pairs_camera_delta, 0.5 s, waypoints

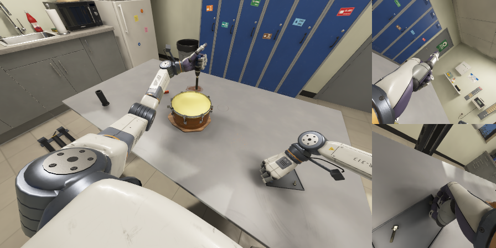R 357 239 540, 0 67 74, -92 29 -27, 0, tips 18 40 104, 19 54 105, 7 43 70, -10 40 62, -20 39 56. L 115 -316 621, 84 33 -44, -52 73 -45, 0, tips 66 -95 80, 21 -37 70, 5 -35 68, -12 -33 66, -27 -37 69. Base. Head 32 48. Camera 563, 0 -67 -74

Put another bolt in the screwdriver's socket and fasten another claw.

R: position x=+7 y=-1 z=+4 rotation rx=+0.0 ry=+0.3 rz=+0.4 grip=+1 thumb thumb_x=+0 thumb_y=-3 thumb_z=+3 index index_x=-1 index_y=+3 index_z=+2 middle middle_x=-1 middle_y=+0 middle_z=+4 ring ring_x=+0 ring_y=+1 ring_z=+4 little little_x=+0 little_y=+0 little_z=+3 | L: position x=+0 y=+0 z=-1 rotation rx=+0.0 ry=-0.2 rz=+0.4 thumb thumb_x=-1 thumb_y=-1 thumb_z=+0 index index_x=+0 index_y=-1 index_z=-3 middle middle_x=+0 middle_y=-3 middle_z=-5 ring ring_x=+0 ring_y=-2 ring_z=-5 little little_x=+0 little_y=-2 little_z=-2 | base forward=+0 left=+0 turn_left=+0.0
